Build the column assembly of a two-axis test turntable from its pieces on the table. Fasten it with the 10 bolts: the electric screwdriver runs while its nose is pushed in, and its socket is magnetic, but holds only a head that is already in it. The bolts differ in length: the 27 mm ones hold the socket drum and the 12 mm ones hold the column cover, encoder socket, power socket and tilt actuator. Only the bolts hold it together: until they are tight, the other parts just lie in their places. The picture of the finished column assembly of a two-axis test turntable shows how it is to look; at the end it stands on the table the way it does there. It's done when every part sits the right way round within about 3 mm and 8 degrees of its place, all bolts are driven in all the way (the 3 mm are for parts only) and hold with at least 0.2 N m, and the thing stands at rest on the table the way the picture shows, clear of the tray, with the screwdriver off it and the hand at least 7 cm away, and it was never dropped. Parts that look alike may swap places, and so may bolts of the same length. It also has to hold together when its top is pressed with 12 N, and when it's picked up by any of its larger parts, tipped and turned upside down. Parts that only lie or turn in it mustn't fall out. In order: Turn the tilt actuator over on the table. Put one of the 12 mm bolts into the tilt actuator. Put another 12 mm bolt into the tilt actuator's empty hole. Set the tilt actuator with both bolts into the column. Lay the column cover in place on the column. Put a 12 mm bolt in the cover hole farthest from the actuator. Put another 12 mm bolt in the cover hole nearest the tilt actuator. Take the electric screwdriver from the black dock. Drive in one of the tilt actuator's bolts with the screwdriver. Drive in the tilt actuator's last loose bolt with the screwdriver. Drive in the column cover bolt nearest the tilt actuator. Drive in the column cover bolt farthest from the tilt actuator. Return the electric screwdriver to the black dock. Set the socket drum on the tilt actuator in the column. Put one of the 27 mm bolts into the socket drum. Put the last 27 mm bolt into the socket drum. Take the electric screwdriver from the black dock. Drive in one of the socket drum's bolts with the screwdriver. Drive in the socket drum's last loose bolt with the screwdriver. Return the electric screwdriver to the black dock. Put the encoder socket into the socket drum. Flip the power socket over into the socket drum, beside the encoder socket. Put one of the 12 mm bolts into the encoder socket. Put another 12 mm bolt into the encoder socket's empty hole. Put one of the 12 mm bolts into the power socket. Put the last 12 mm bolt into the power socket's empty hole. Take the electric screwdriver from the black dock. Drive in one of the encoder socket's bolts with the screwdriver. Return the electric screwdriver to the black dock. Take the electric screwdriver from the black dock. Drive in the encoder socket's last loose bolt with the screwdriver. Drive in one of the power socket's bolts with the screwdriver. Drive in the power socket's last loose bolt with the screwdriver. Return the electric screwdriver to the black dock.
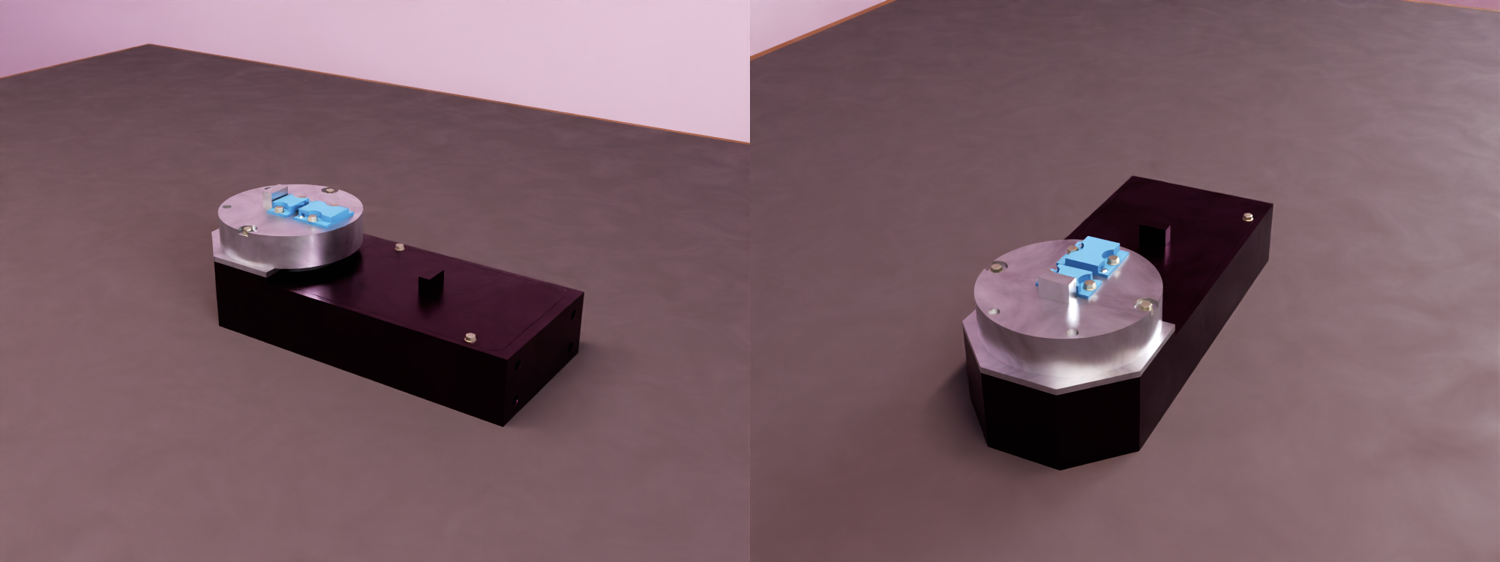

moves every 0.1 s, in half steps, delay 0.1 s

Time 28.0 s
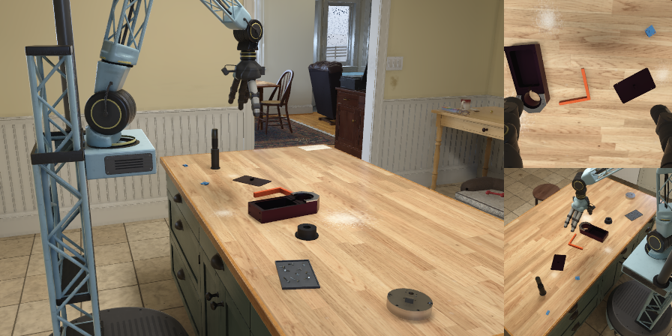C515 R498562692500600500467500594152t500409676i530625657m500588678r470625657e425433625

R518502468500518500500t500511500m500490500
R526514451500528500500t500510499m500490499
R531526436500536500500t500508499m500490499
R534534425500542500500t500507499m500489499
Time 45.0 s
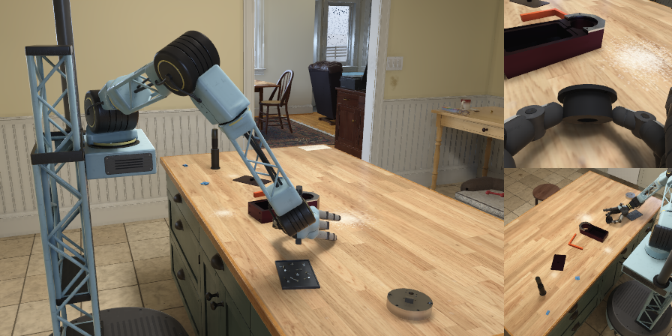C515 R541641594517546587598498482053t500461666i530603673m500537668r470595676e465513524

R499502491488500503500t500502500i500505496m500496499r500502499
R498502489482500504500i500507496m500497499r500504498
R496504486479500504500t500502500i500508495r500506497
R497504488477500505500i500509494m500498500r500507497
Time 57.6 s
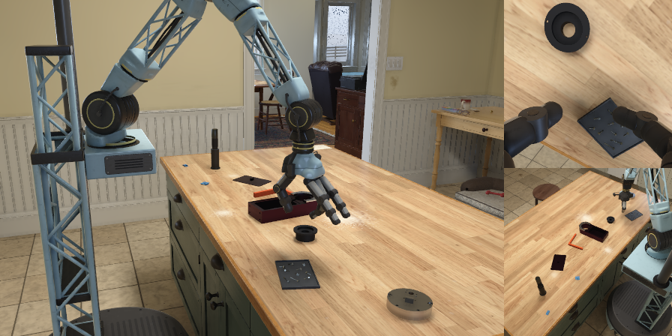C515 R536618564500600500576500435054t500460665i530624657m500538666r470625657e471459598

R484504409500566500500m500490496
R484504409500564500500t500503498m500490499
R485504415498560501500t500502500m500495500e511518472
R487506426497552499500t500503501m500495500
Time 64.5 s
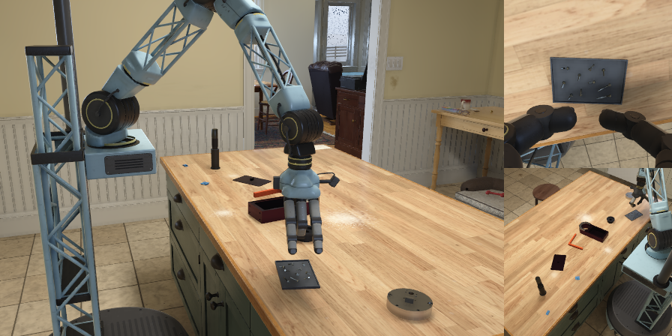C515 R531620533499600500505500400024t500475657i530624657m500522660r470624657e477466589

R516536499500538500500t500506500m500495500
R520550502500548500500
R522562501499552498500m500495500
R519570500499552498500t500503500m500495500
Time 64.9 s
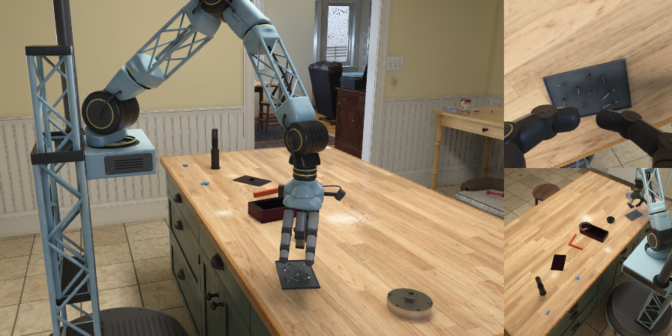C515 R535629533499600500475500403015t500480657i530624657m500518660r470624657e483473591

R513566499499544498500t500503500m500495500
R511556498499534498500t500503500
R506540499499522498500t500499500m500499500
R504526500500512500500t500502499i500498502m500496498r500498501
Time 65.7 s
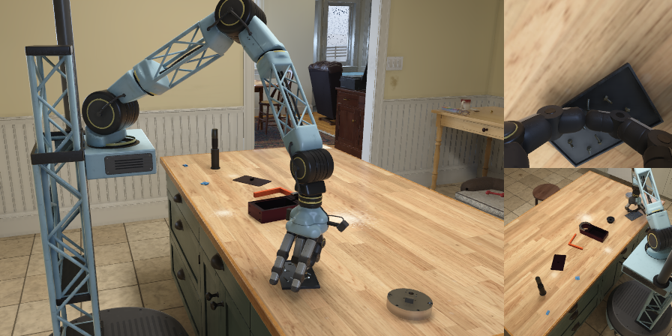C515 R538645532499600500445500417000t500486656i530619662m500506657r470618662e494487591

Rt500499502
hold
Rr500503498
hold
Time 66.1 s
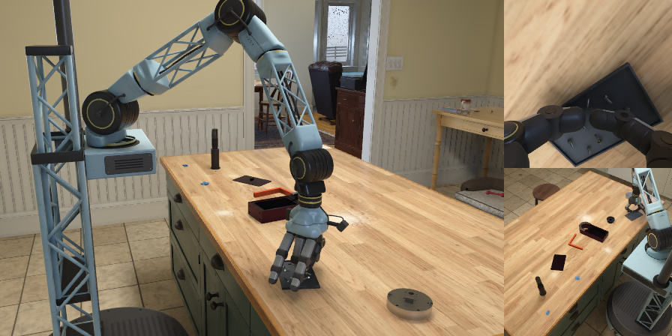C515 R538645532499600500445500416003t500485658i530624657m500512660r470624657e494486591

Rr500501500
hold
hold
hold
hold
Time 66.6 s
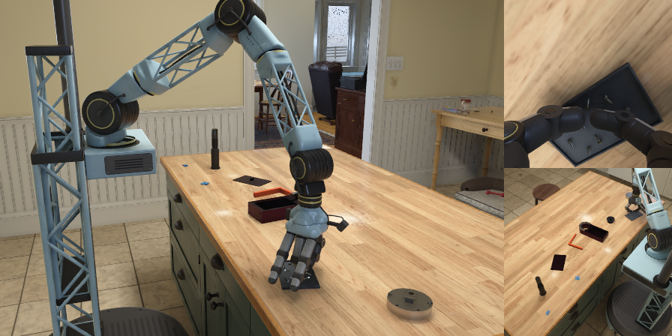C515 R538645532499600500445500416004t500485658i530625657m500512660r470625657e494486591

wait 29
R500500500500502500500
R500504500
R498510501
R498514501
R498514501
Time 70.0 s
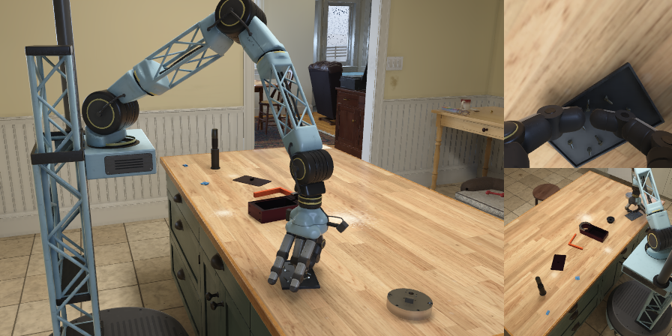C515 R538645532499600500444500417004t500485658i530625657m500512660r470625657e494487591

R500512500
R500508500
hold
hold
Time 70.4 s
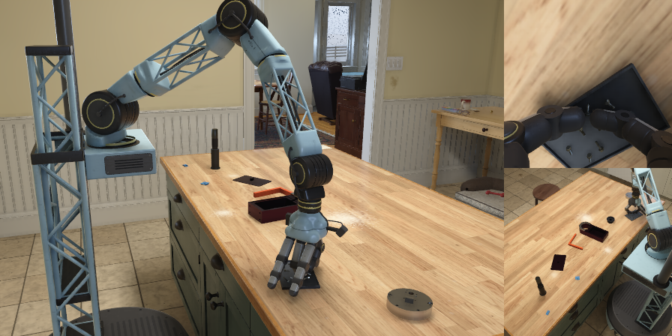C515 R538648532499600500444500417004t500485658i530625657m500512660r470625657e495489590

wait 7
R502500499
R502500499499500498500
hold
hold
hold
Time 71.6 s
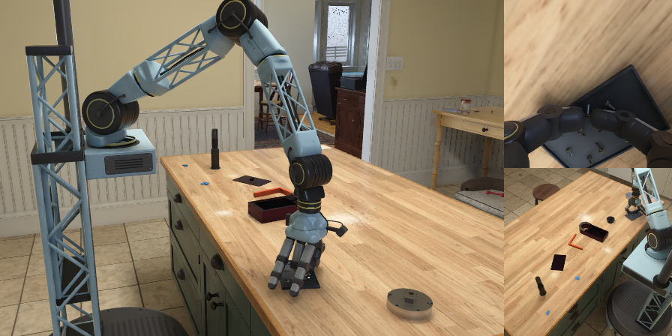C515 R538648532500600500444500417004t500485658i530625657m500512660r470625657e495489590

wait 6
Rt500503500m500497500
Rt500505500m500495500
hold
Rt500505500m500496500
Rt500501499i500498502m500498498r500498502
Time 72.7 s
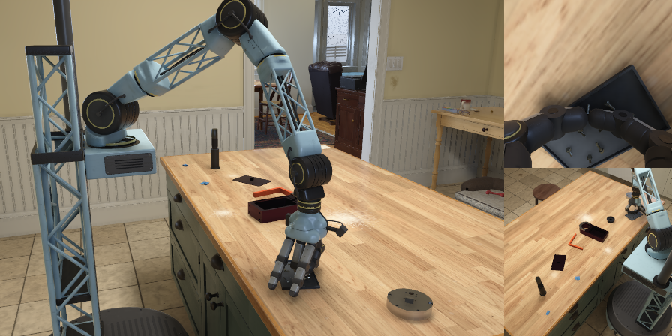C515 R538648532500600500444500417000t500487658i530625657m500510660r470625657e495488590

Rt500500498i500496504r500496503
Ri500495504r500495504
Ri500496503r500496503
R500498500i500497503r500493505
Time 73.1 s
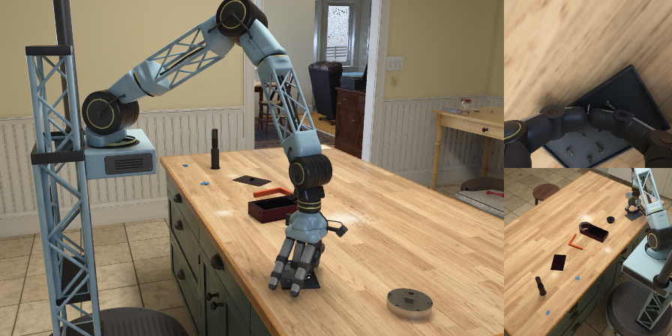C515 R538648532500600500444500417000t500487658i530621660m500510660r470621660e495489590

R502496499i500495504
R502492499i500494504r500494504
R500490500i500497502
R500490500i500498501
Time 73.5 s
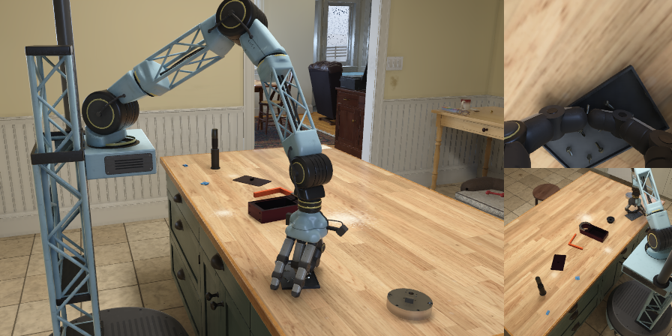C515 R539647532500600500444500417000t500487658i530616665m500510660r470615665e495488590

R500492500i500499501
R500494500
hold
hold
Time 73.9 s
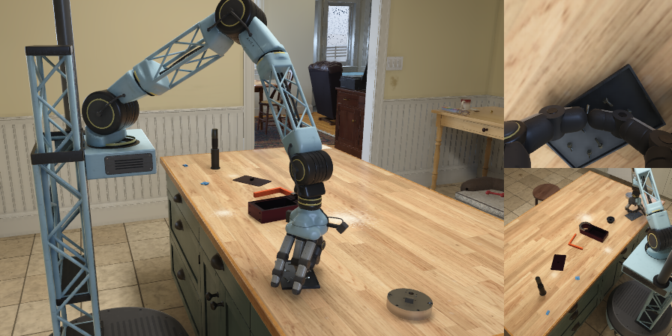C515 R539646532500600500444500417000t500487658i530614666m500510660r470613666e494487591

hold
hold
Rr500500501
hold
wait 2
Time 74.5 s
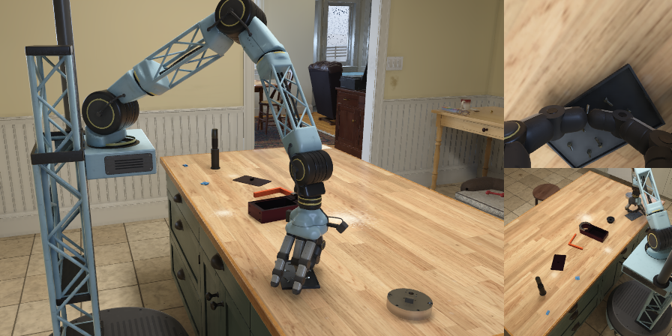C515 R538646532500600500444500417000t500487658i530613666m500510660r470614666e494487591

Rr500500499
Rr500501499
Rr500500499
hold
Rr500499501
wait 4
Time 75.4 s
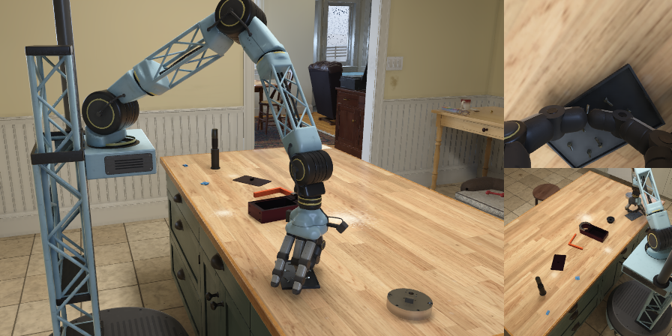C515 R538646532500600500444500417000t500487658i530613666m500510660r470613667e494487591

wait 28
R500498500
R499494503501500502500
R500490507502498503500
R501486521503494508500
R502484534507488515500
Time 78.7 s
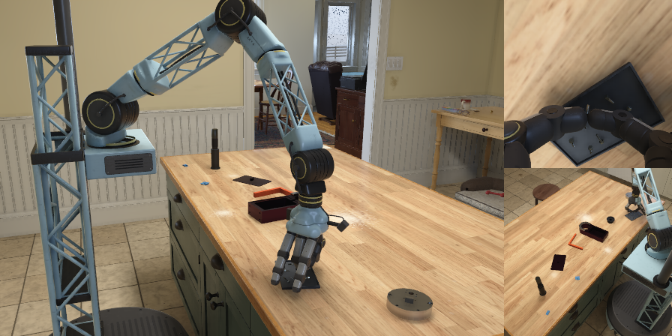C515 R538644533498600501445500416000t500487658i530613666m500510660r470613667e494487591

R505482553509484523500
R505484565511480529500
R503486578510476531500
R503488581511474533500
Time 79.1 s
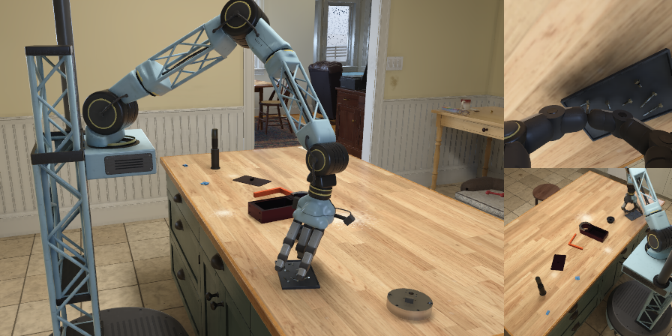C515 R539641545482598506456497410000t500487657i530613666m500510660r470613667e497489599

R503490581510474536500
R503492578509474537500
R502492579506474536500
R503490581506474536500
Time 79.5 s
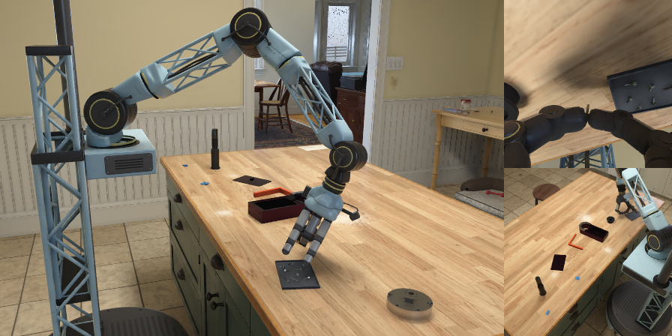C515 R539638561457590506475494403000t500487657i530613666m500510660r470613667e502496610

R501492582504474537500
R503492581503474536500
R502492579501476537500
R501490577500476535500
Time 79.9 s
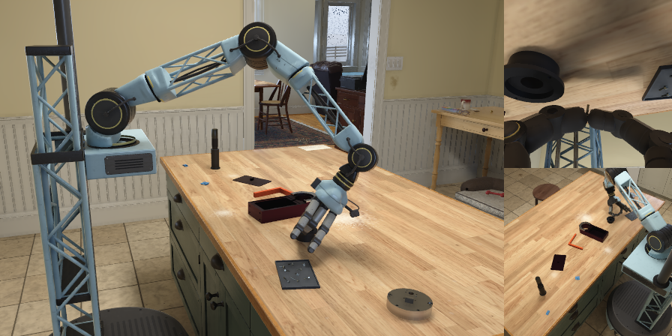C515 R538636578436577497495493400000t500487657i530613666m500510659r470613667e507505622

R501492574499474533500
R499492571499476533500
R500498561499480529500
R501504547498484523500
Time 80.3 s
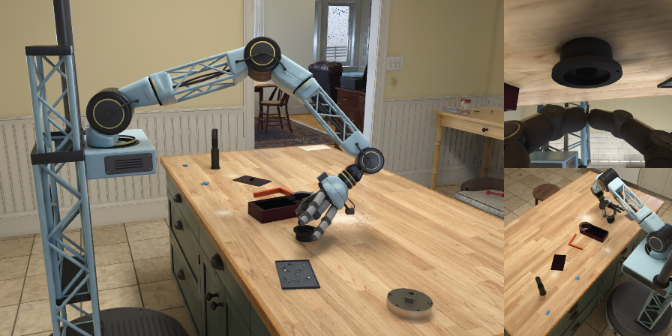C515 R538633593422560484514493401000t500487657i530613666m500510659r470613667e510516633

R501506532499490514500
R500508519501494509500
R500506507
hold
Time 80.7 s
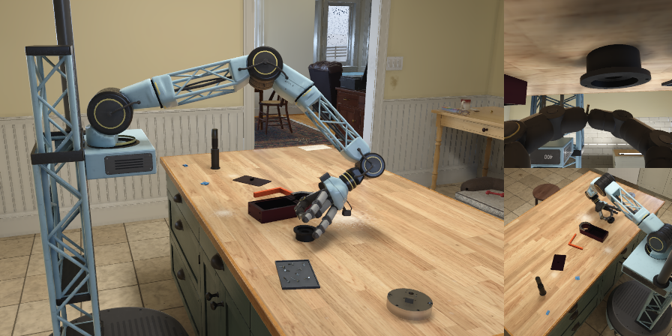C515 R538634598418553478522494403000t500487657i530613666m500510659r470613667e511523639

hold
hold
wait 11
R500506500
R500512500
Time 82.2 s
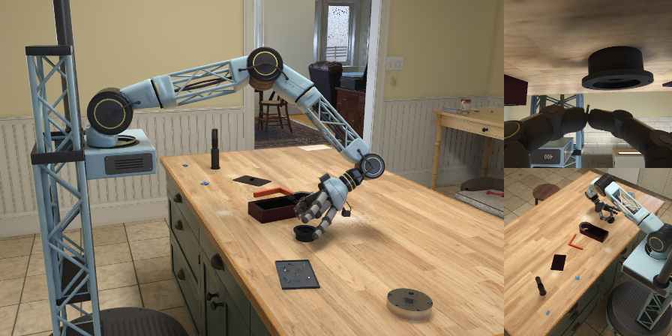C515 R538635599418552478522494403000t500487657i530613666m500510659r470613667e511523639

R500516500
R500516500
R500514500
R500510500
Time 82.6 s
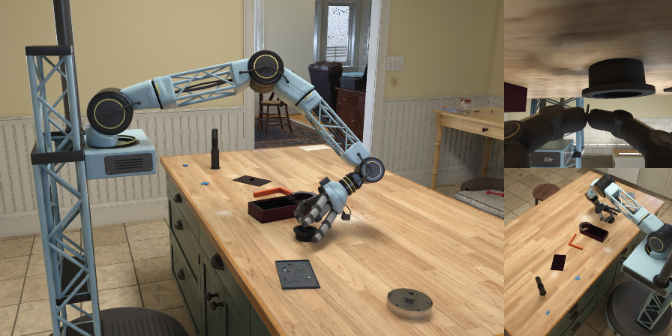C515 R538638599418552479521494403000t500487657i530613666m500510659r470613667e512526639

R499506498
R499506498
hold
R500504500
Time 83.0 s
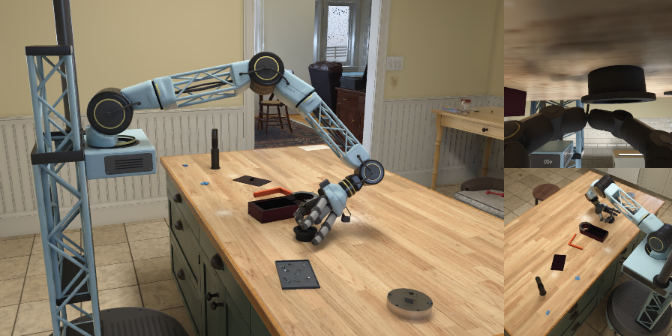C515 R538640598418552479522494403000t500487657i530613666m500510659r470613667e512527639

hold
hold
hold
R498500501
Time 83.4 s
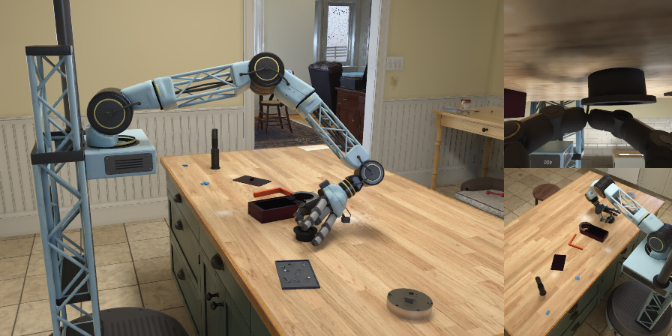C515 R538640598418552478522494403000t500487657i530613666m500510659r470613667e512527639

hold
R498500501
hold
hold
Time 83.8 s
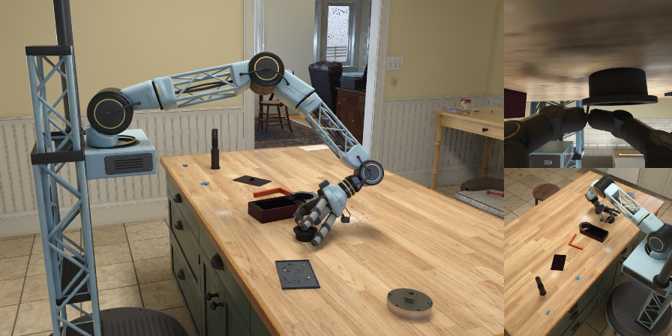C515 R538640599418552478522494403000t500487657i530613666m500510659r470613667e512527639

R500502500
hold
R500500500
hold
hold
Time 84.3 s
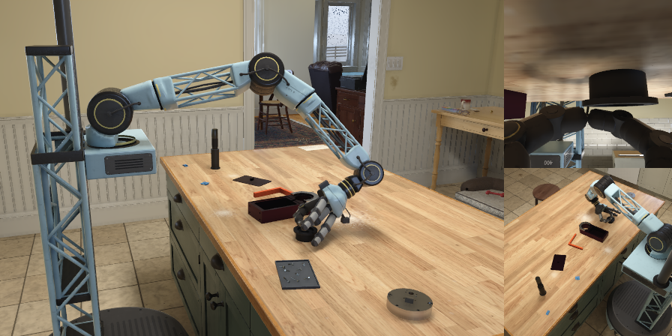C515 R538640599418552478522494403000t500487657i530613666m500510659r470613667e512527639

hold
hold
hold
hold
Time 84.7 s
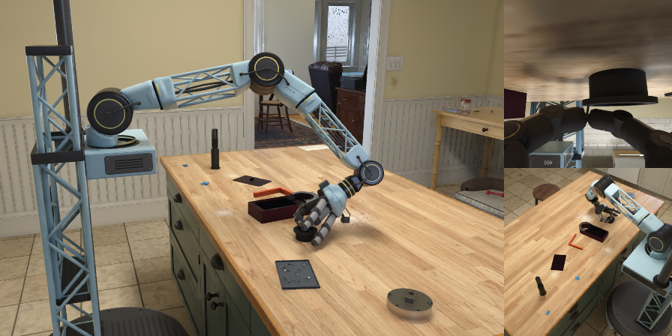C515 R538640599418552478522494403000t500487657i530613666m500510659r470613667e512527639

hold
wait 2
R502500499
R503500501
R503500501
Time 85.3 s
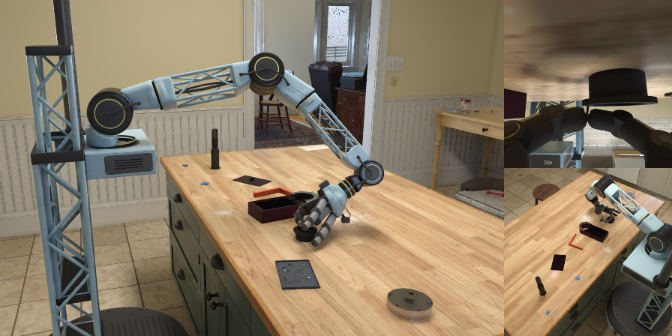C515 R538640599418552478522494403000t500487657i530613666m500510659r470613667e512527639

R503500501
hold
R502500499
R502500499
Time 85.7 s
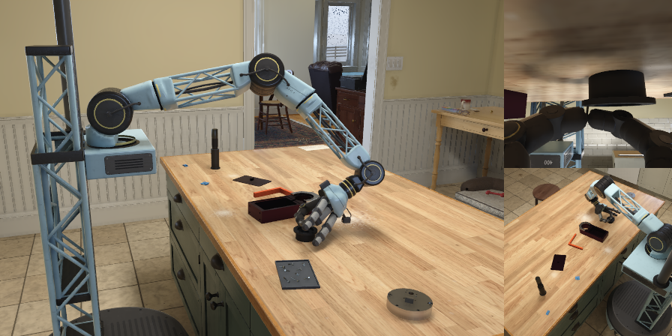C515 R539640599418552478522494403000t500487657i530613666m500510659r470613667e512528639

R502502499
hold
hold
hold
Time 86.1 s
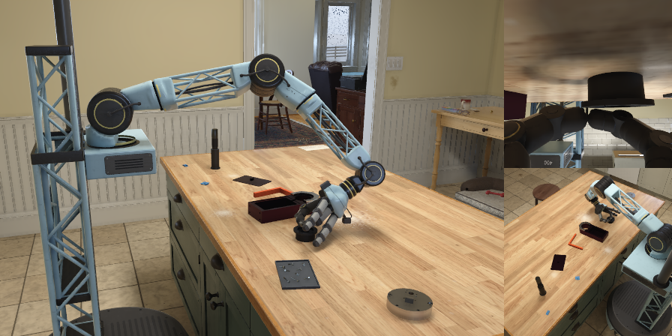C515 R539641599418552478522494403000t500487657i530613666m500510659r470613667e512528638

hold
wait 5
Rm500499500
hold
Rt500499500m500501500
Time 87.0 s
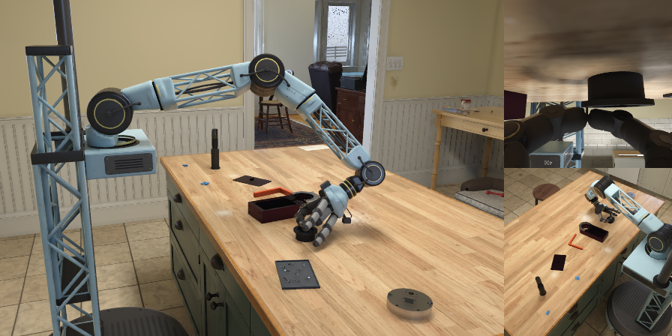C515 R539641599418552478522494403000t500487657i530613666m500510660r470613667e512528638

hold
Rt500498500
Ri500503498m500503500r500503498
Ri500507494r500507494
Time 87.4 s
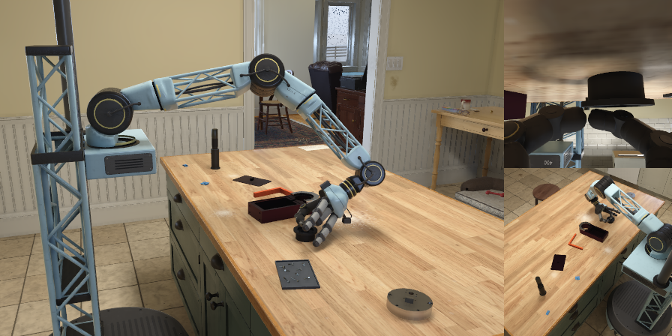C515 R539641599418552478522494403001t500486657i530613666m500510660r470613667e512528638

R500494500i500509493r500509493
R500490500i500508493r500508493
R498482501i500506495r500506495
R498478501
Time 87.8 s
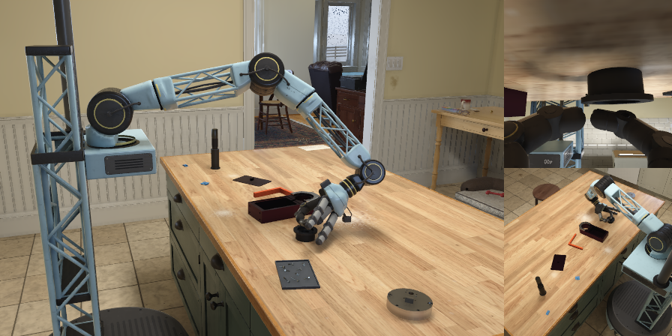C515 R539639598418552478522494403004t500485657i530622659m500513660r470621660e512528639

R500478500r500502498
R501482502
R501490502r500501499
hold
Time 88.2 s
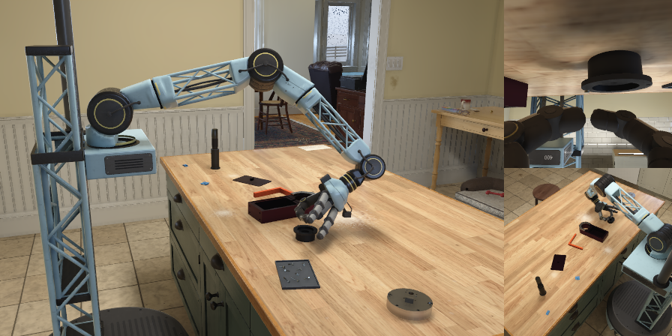C515 R539635599418553478522494403004t500485657i530624657m500513660r470624657e511524639

hold
hold
R500498500
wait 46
R500496500499500498500
R499490498500500496500
